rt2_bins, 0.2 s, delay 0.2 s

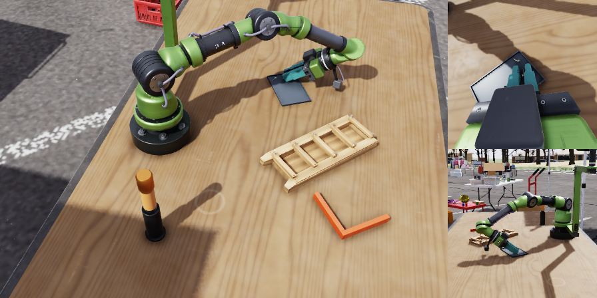R 314 332 23, -80 2 -60, 2 100 0, 13. Camera 374 -795 888, -16 65 -74, 97 24 1

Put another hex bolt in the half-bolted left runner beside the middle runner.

0 128 128 128 128 128 128 230
